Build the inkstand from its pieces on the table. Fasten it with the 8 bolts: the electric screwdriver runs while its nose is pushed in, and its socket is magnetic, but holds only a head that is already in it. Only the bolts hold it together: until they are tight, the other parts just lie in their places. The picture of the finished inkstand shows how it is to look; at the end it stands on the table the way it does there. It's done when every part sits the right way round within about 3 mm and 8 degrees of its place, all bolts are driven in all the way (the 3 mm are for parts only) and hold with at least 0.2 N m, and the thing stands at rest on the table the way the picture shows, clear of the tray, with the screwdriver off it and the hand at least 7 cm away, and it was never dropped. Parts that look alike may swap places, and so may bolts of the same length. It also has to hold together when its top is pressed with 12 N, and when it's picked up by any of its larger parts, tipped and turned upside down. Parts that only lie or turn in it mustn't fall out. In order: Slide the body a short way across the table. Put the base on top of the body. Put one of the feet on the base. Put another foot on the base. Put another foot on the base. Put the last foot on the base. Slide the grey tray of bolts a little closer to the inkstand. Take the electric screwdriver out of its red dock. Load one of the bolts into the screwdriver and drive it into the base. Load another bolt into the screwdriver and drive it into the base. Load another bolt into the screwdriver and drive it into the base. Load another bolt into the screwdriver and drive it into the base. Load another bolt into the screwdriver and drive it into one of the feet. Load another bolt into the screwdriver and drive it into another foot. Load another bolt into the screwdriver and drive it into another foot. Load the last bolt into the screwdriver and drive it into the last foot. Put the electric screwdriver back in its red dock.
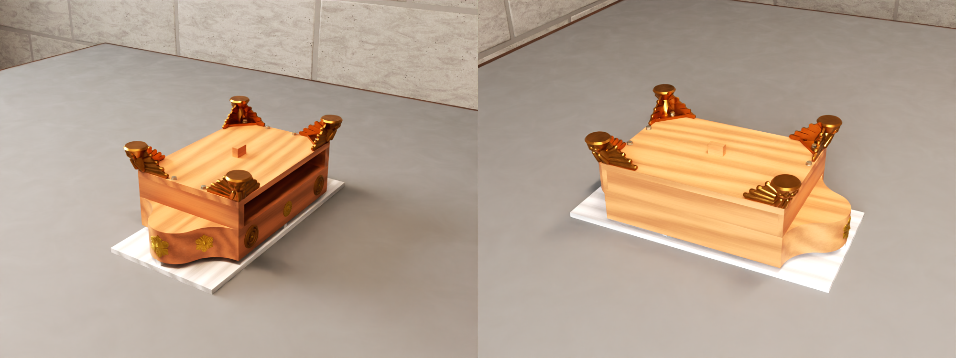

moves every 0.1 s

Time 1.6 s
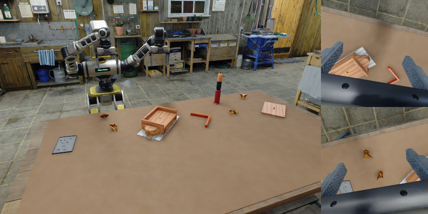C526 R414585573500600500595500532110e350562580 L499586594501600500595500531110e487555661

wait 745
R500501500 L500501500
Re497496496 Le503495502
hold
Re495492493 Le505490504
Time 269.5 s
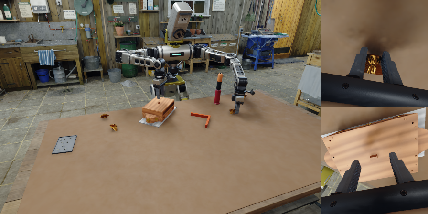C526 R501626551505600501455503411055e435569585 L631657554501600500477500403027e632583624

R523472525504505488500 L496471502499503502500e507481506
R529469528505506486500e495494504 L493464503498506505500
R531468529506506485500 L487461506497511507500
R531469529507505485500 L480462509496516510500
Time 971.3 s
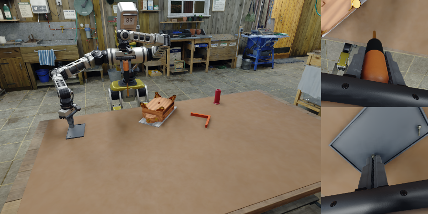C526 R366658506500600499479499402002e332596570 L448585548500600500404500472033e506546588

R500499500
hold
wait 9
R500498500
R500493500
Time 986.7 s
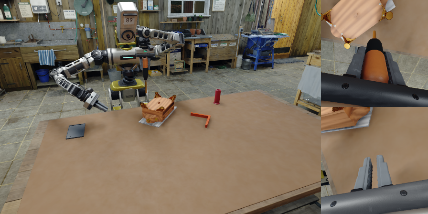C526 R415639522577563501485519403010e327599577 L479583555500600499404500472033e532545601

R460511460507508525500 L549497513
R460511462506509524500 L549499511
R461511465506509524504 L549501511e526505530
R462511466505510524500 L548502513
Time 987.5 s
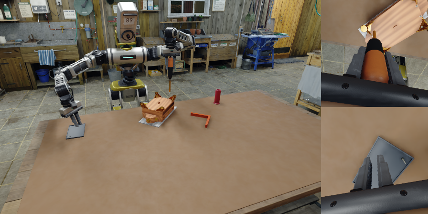C526 R382647491518598500446510416011e346593558 L517585565500600500404500472033e553553623

R474506479500506515500 L508517503
R481505486499504511500 L502514502
R489504491499503507500 L500509500
L500503500
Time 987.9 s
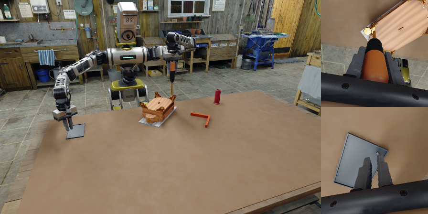C526 R373649485501600500439500421011e353591554 L519592565500600500404500472033e555556625

R499501499500500501500
hold
hold
hold
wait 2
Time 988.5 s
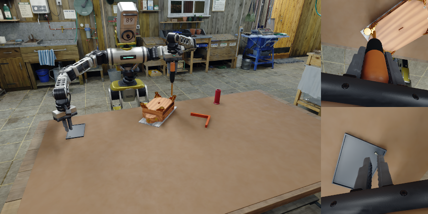C526 R373649484500600500439500421011e353591554 L519592565500600500404500471033e555556625

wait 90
R500502500 L500500500
R499505500500502500500 L501501501
R499510500500503500500 L502502501
R499514500500505500500 L502504502
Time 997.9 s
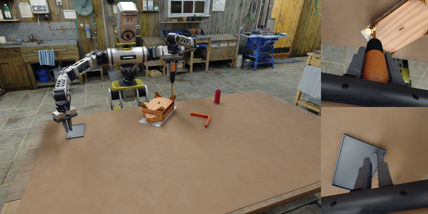C526 R372651484500600500437500422011e354592554 L520592566500600500404500471033e555556626

R498517501500505500500 L502505502
R497517501500504500500 L501506501
R498514501499503500500 L501506500
R499510501 L501505500
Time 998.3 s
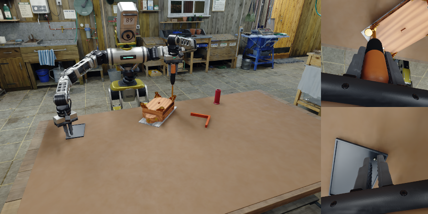C526 R372658485500600500433500426011e354595554 L520595566500600500404500472033e556558627

R500505502 L500504500
R503502504 L500503500e500498502
R505501506 L500502501
R507501508
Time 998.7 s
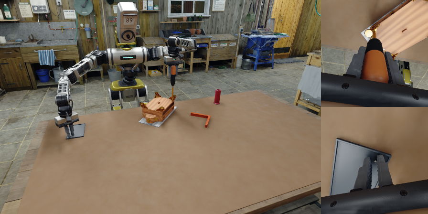C526 R372660486500600499432499427012e352596555 L521597566500600500404500471033e556558627

R508501508 L499500501
R508500508 L499501500
R507500508
R506499507 L501500499
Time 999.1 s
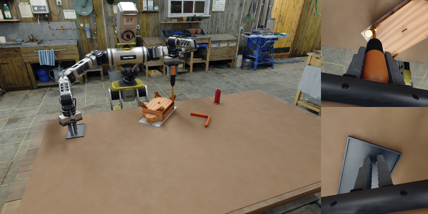C526 R376659489500600499432499427011e350596557 L521598566500600500404500472033e556558627

R504495506 L501500500
R504489504 L501500501
R503484502 L500499502
R502481501 L499498501
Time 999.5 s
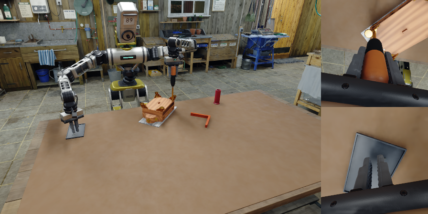C526 R378656491500600499432499427011e348595557 L521598566500600499404500472033e557558628

R501482500 L498498500
R500486501 L499498499
R500491501 L500499499
hold
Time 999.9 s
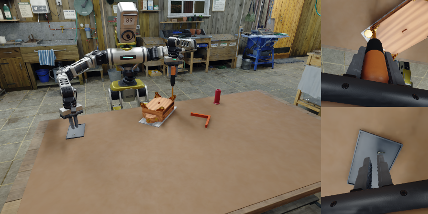C526 R378649492500600499432499427011e347593557 L521598566500600500404500471033e556558627

hold
hold
hold
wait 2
L500502500
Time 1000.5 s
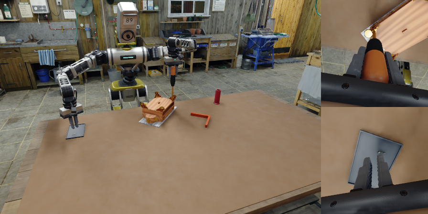C526 R378649492500600499432499427011e347592557 L521598566500600500404500472033e556558627

L500504500
L500506500
L500508500
hold
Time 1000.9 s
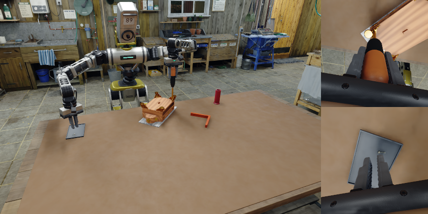C526 R378649492500600499432499427011e347592557 L521600566500600500404500472033e557559627

L500506500
hold
L500506500
L500507499
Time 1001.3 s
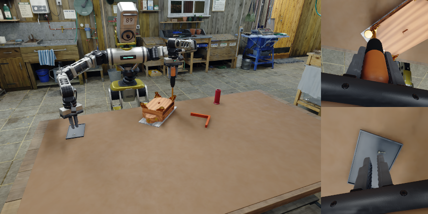C526 R378649492500600499432499427011e347593557 L520600566501600500404500472033e557559627

hold
hold
hold
hold
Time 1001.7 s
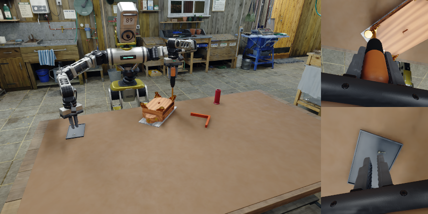C526 R378649492500600499432499427011e347593557 L520600566501600500404501472033e557559627

L500507500
hold
hold
hold
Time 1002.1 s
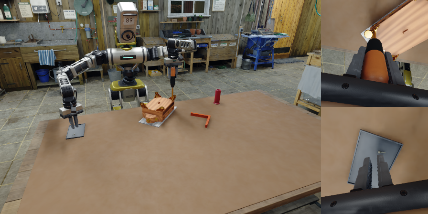C526 R378649492500600499432499427011e347593557 L520600566501600500404501472033e557559627

hold
hold
L500507500
hold
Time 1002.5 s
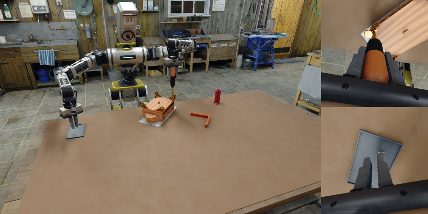C526 R378649492500600499432499427011e347593557 L520600566501600500404501472033e557559627

hold
hold
hold
L500507500
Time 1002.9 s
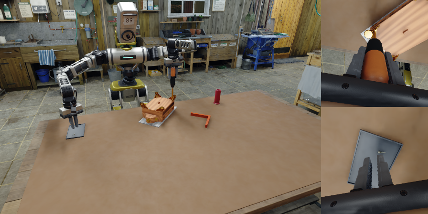C526 R378649492500600499432499427011e347593557 L520600566501600500404501471033e557559627

hold
hold
L501507499
hold
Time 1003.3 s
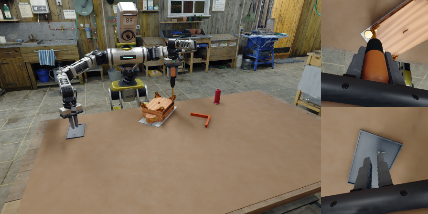C526 R378649492500600499432499427011e347592557 L521601566500600500404500471033e557559627

L500507500
hold
L500507500
hold
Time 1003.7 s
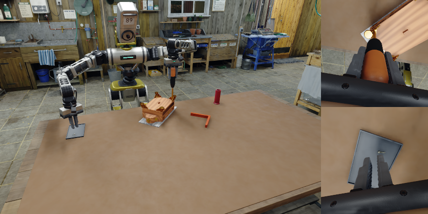C526 R378649492500600499432499427011e347593557 L520601566501600500404500471033e557559627

L500508499
hold
hold
L500507500
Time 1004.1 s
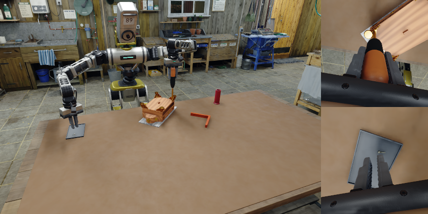C526 R378649492500600499432499427011e347592557 L520601566501600500404501471033e557559627

hold
hold
hold
L500507500
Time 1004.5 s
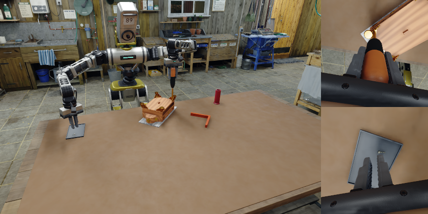C526 R378649492500600499432499427011e347593557 L520601566501600500404501471033e557559627

hold
hold
L500508500
hold
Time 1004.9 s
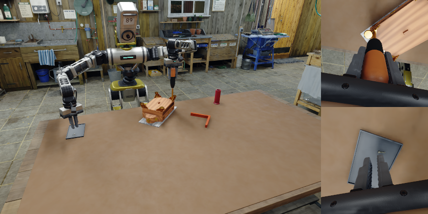C526 R378649492500600499432499427011e347592557 L520601566501600499404501471033e557559627

hold
L501507499
hold
L500507500
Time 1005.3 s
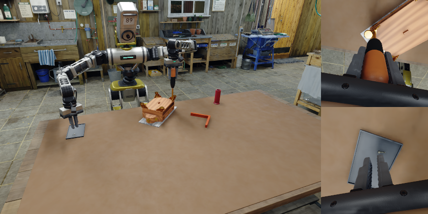C526 R378649492500600499432499427011e347593557 L521601566500600500404500471033e557559627

hold
Le501565480
hold
hold
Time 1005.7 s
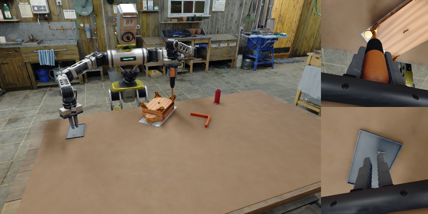C526 R378649492500600499432499427011e347594557 L520601566501600500404501472033e557572622

hold
hold
hold
hold
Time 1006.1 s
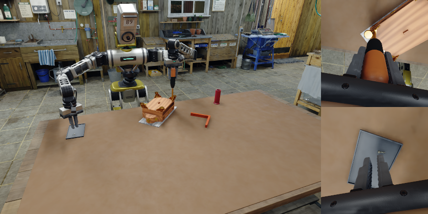C526 R378649492500600499432499427011e347594557 L521601566500600499404500471033e557575622

hold
hold
hold
hold
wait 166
